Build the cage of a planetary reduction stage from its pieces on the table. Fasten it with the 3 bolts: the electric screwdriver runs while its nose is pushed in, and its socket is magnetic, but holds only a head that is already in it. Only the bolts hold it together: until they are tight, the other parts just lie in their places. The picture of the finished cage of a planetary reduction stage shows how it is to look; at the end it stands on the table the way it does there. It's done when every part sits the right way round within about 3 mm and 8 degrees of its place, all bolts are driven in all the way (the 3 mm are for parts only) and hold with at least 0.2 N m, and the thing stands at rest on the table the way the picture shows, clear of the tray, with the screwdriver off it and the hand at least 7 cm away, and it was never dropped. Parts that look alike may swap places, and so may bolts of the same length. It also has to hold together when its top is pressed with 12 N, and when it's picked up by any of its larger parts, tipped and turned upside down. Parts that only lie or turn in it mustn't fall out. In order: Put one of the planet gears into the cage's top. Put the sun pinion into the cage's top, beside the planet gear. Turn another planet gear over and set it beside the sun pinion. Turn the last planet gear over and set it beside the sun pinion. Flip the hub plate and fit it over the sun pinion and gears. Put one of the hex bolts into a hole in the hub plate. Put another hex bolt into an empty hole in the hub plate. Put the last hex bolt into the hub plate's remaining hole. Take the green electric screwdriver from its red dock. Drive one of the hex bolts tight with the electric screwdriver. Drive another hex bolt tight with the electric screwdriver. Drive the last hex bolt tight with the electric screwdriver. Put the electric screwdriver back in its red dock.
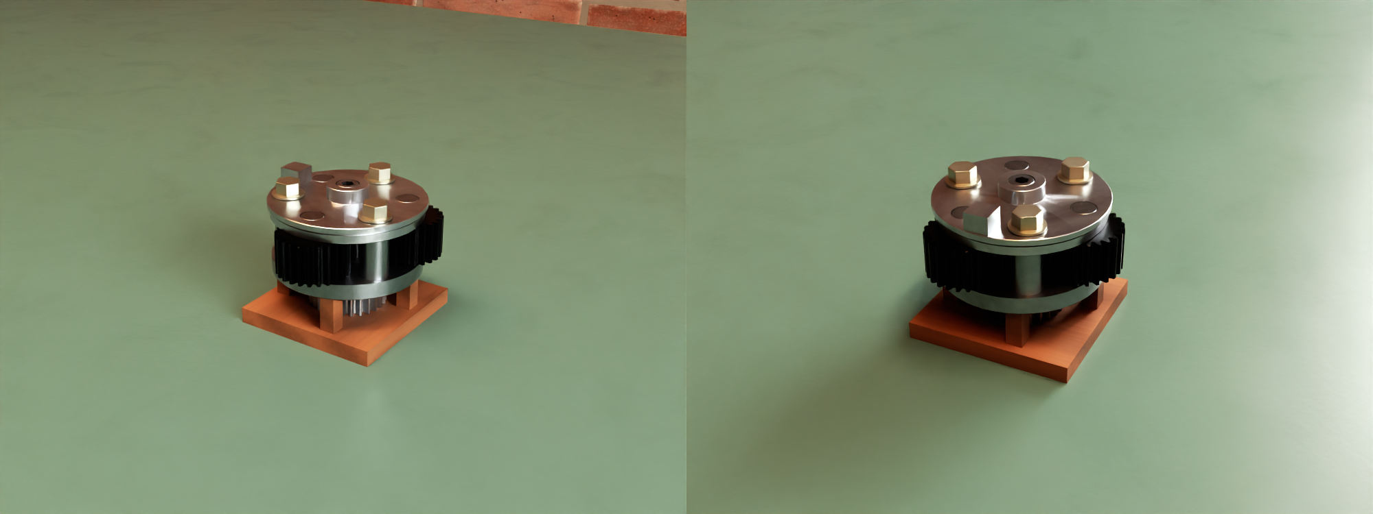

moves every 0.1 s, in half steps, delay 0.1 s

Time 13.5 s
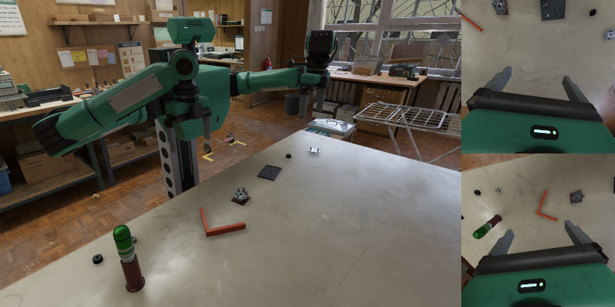C527 R467576416500600500569500572110e384561405 L565567461500600501569500572110e583551543

R499498504 L499498504
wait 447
L500500502
Re500494500
R500500502
Re494484501 Le506490503
Re494480501
Re492476501
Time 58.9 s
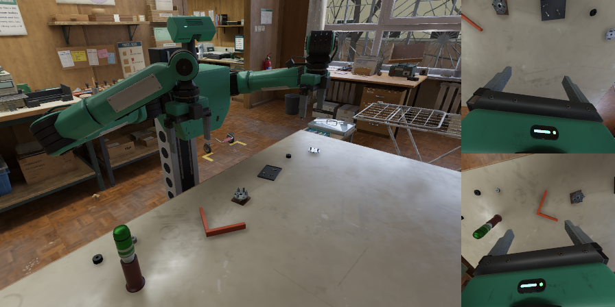C527 R467576416500600500569500572110e383558406 L565567460500600500569500572110e584549544

Re494478501
Re492474501 L499500504
Re492472503
Re492472503
Re494472501 Le504486503
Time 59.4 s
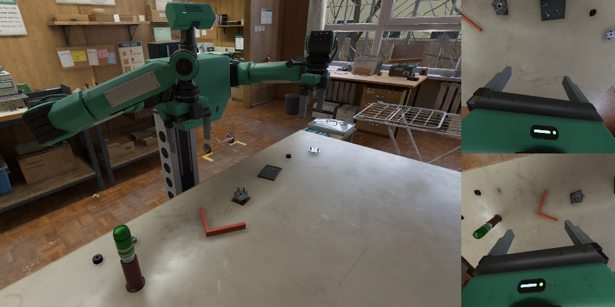C527 R467576416500600500569500572110e380552406 L564568461500600501569500572110e586546545

Re494468501 Le503480504
Re494468503 Le503480504
Re494468501 Le503482504
Re496470501 Le504482503
Re498470502
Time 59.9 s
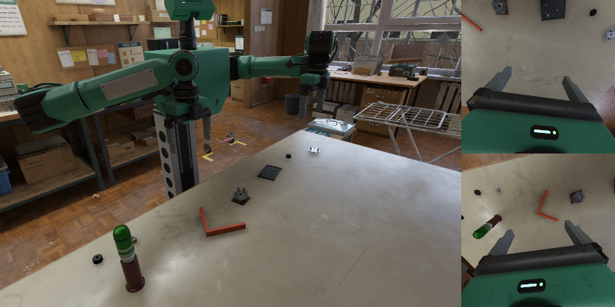C527 R467576416500600500569500572110e377542407 L564568461500600501569500572110e587540547

Re498474502
Re498476502
R500496502
R499496504e500482500 L500496502
hold
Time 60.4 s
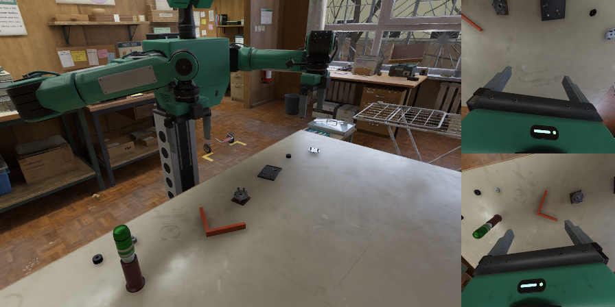C527 R467576416500600500569500572110e376537408 L564567461500600500569500572110e587536548

R502494502e502486500
hold
hold
hold
hold
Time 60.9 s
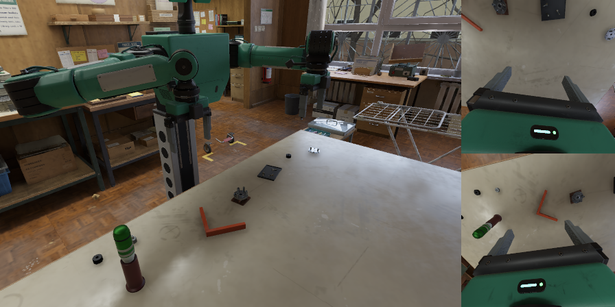C527 R467576416500600500569500572110e375535408 L564568461500600501569500572110e587535548

hold
L499496504
hold
L501498504
R501498506 L503498506 B500499500
R505498509 L505498509 B500497500
R509498511 L509498511 B500494500
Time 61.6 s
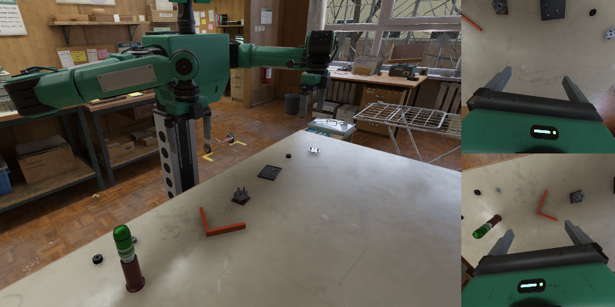C527 R467576417500600499569500572110e376535408 L565567461500600500569500572110e588535548

R510498513 L510498513 B500491500
R514498518 L514498518 B500489500
R517496521 L515498520 B500487500
R521496523 L519498525 B500486500
R521498525 L521498525 B500485500
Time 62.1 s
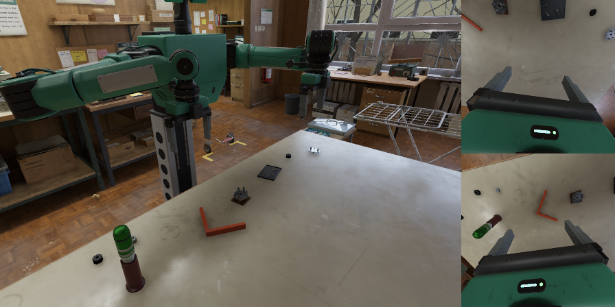C527 R467576416500600499569500572110e376535403 L565567461500600500569500572110e586535549

R523498525 L523498525 B500485500
R523498525 L523498527 B500484500
R523498525 L521498525 B500484500
R519498525 L521498525 B500485500
R517498522 L517498522 B500486500
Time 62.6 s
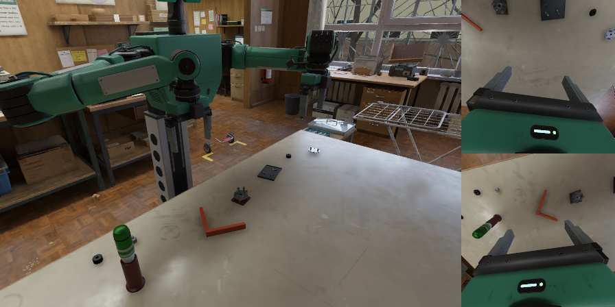C527 R468576417500600500569500572110e379536394 L565567461500600500569500572110e582536550

R517498521 L517498521 B500488500
R516498518 L514498518 B500490500
R510498513 L510498513 B500492500
R507496511 L509498511 B500494500
hold
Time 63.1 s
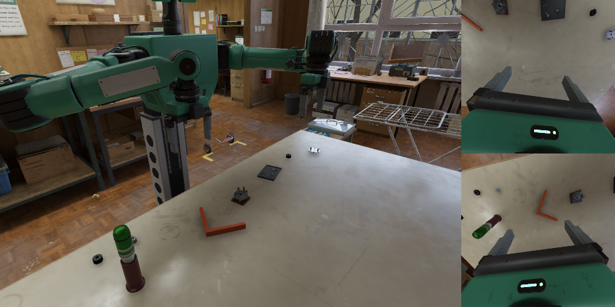C527 R467576416500600500569500572110e380537390 L565567461500600500569500572110e580536550

hold
R501498504
hold
hold
hold
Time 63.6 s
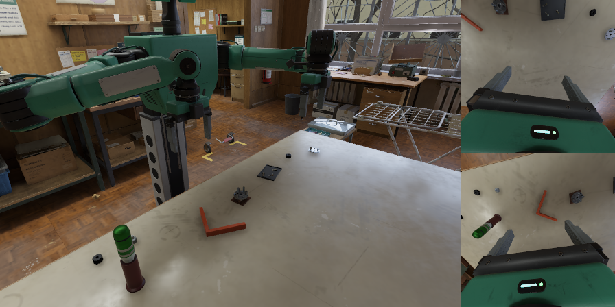C527 R468576417500600500569500572110e380537389 L565567461500600500569500572110e580536550

hold
hold
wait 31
R500498502500500500460 L499498504500500500460
R494506501500500500460 L499504508500502500460
R484516498500500500460 L500510516500506500460e504494515
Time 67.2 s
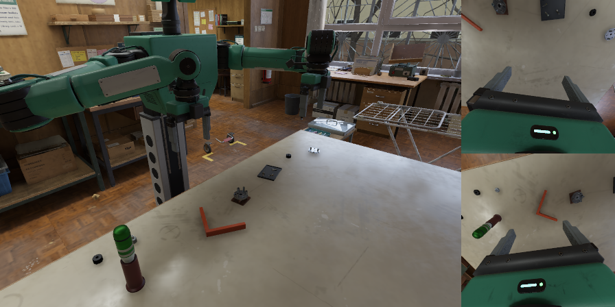C527 R467576416500600500569500572081e380537389 L565568461500600501570500572089e580536550

R467532492500500500460 L502524531500512500460e510488534
R452550485500500500464 L502534547498518500469
R438566482 L501554565500524500500
R430572479 L503564579500530500500
R426578478 L503568583500532500500
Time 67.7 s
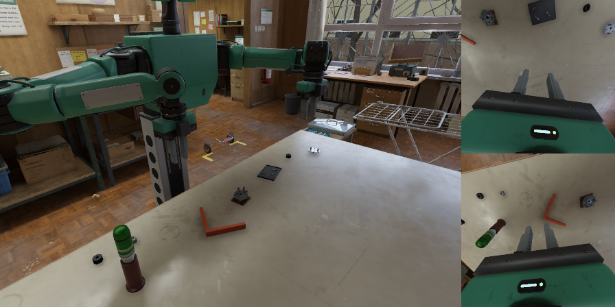C527 R456588413500600500569500572026e368539392 L565577472500600500580500560039e582537560

R427578476 L503564581500530500500
R427578476 L504564577500530500500
R427578474 L504566577500530502500e498520576
R429578476 L502568579500530502500
R428578478498500500500 L501568581500532500500
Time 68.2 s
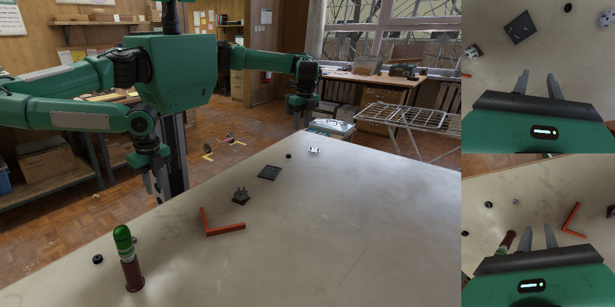C527 R436611405500600500569500572026e344540403 L566596494500600500594500533039e583545586

R428578480 L503574583502532500500
R432574481 L503570579500530500500
R442568482 L504570577500530500500
R456558484 L502566577500530500500
R475540491 L502564575500530500500
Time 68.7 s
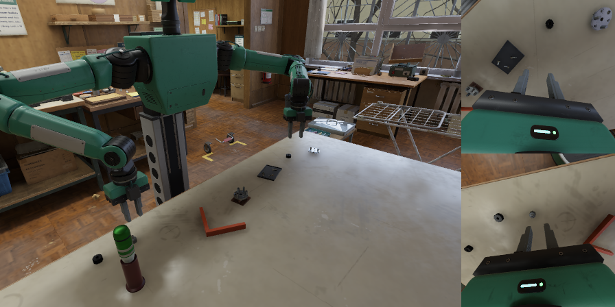C527 R421629400500600499569500573026e336537409 L566613513500600500600500508039e579549603

R489524494 L504562577500530500500
R496510499 L504562575500530500500
L502562573500528500500
R500498502 L500558561500522500500
L500550546500516500500
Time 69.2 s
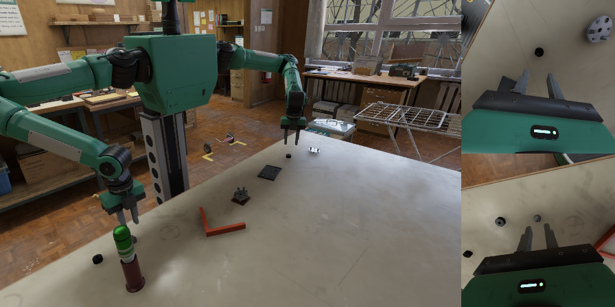C527 R418634399500600499569501573026e335538409 L567632533499600500598501481039e572549622

L500534528500510500500
L502518512
L501508504
hold
hold
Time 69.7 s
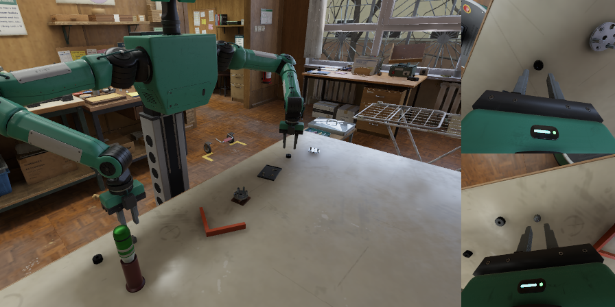C527 R418634399500600499569501573026e335538409 L567637536499600500597501476039e571550624

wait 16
L498502502500502500496
L499508504
L501518508500500498500
L502528512
L502536514
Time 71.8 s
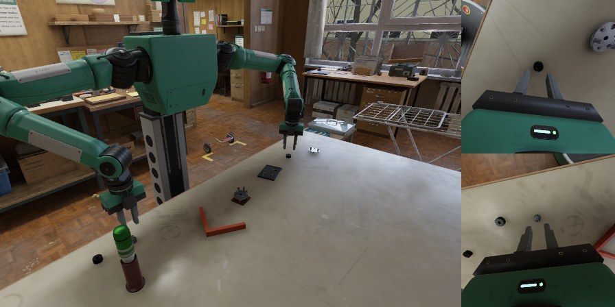C527 R418634399500600499569501573026e335538409 L568640537500600501597500476035e571551624

L502534512
L501530506
L499524504
L499518504
L500512502
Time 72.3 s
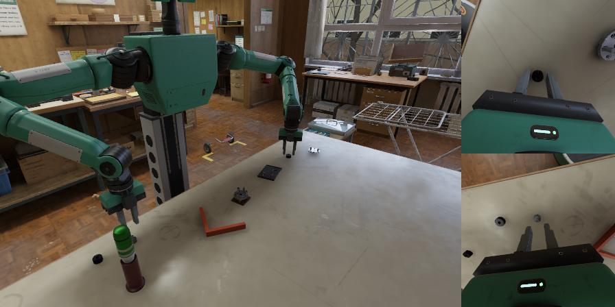C527 R418634399500600499569501573026e335538409 L568648539500600500597500476035e570553623

L498508500
hold
hold
L500498502500500500465
hold
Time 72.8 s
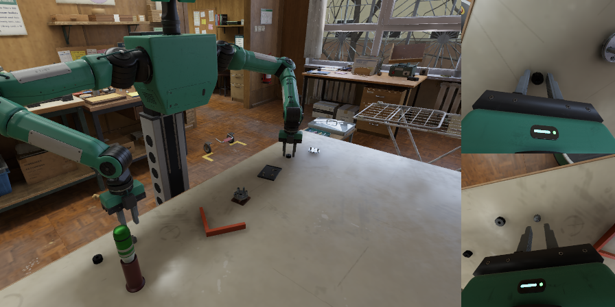C527 R418634399500600499569501573026e335538409 L568649539500600500597500476033e570554623

hold
hold
L498496502
L498490500
L500482500
L500468500
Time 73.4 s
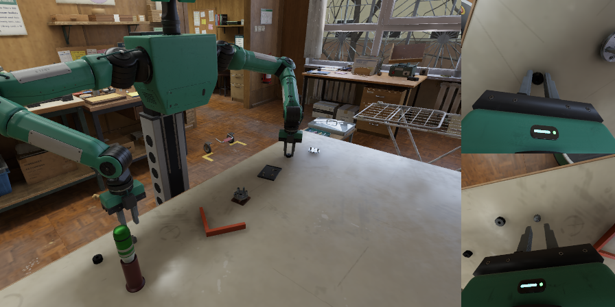C527 R418634399500600499569501573026e335538409 L568648539500600501597500476025e570553623

L500458502
L500464502
L500478502
hold
L500496502
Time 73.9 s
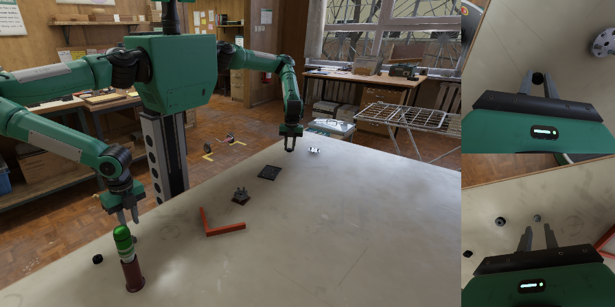C527 R418634399500600499569501573026e335538409 L568641539500600500597500476025e570551625

hold
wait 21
L498496500
L498492500
L493488493
L483482479500504500500
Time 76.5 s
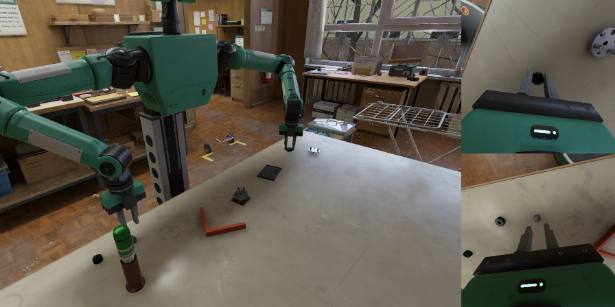C527 R418634399500600499569501573026e335538409 L568640538500600501597500476025e570550625

L469480460500506500500
L457482444500508500500e521518446
L445488430500508500500
L436490419500510500500
L433492416500512500500
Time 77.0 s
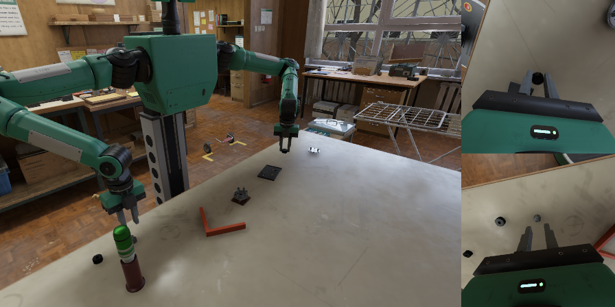C527 R418634399500600499569501573026e335538409 L558636525500600501595500470025e574554615

L435494417498512500500
L438494421498510500500e511530403
L438494421498510500500
L438492419500510500500
L437490415500512500500
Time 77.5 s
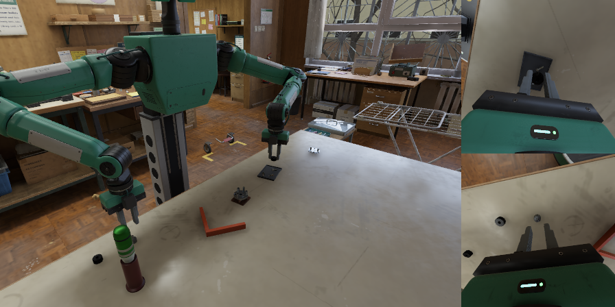C527 R418634399500600499569501573026e335538409 L542635503501600500592500461025e578563590

L437488415500512500500
L438490421498510500500
L438494423498510502500e481514399
L437496425498510502500
L434494421500510500500
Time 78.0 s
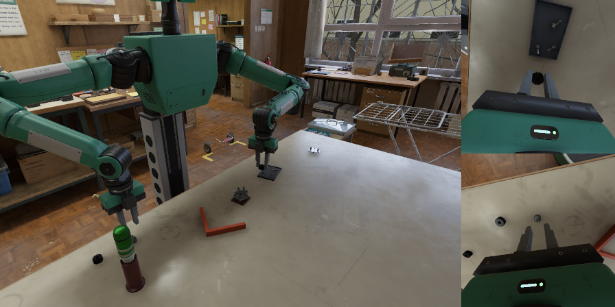C527 R418634398500600499569501573026e335538409 L524633479500600500587500451025e574570557

L430492418500512500500
L434492421498512500500
L443498432498510500500
L459504448498506500500
L475510464498504500500
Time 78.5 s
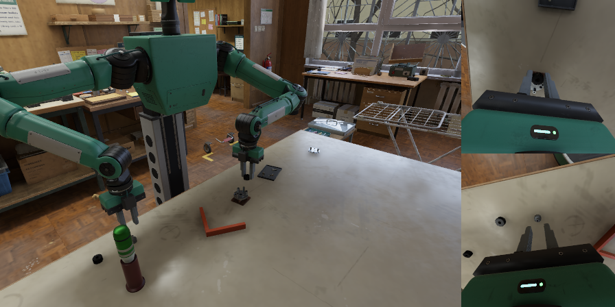C527 R418634398500600499569501573026e335538409 L510633461500600501583500444025e566573537

L487512480
L495512493500502500500
L498508500
hold
hold
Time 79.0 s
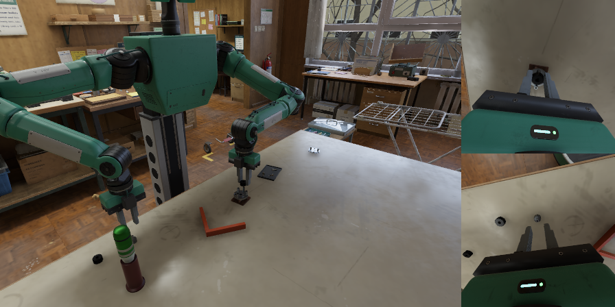C527 R418634398500600499569501573026e335538409 L507636457500600500582500443025e562575532

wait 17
L502500502
L502504500
L502508500
L502508500
L502506500
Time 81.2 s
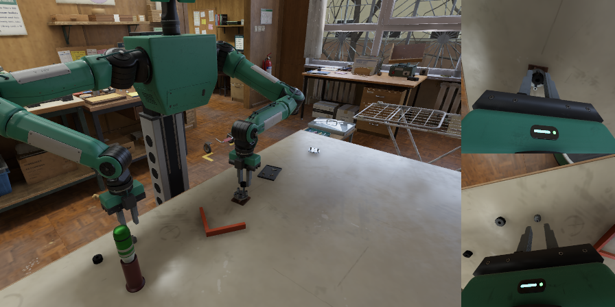C527 R418634398500600499569501573026e335538409 L508637456500600500582500443025e562575532

hold
hold
L500498502
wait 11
L500500502
L500502502
L500502502
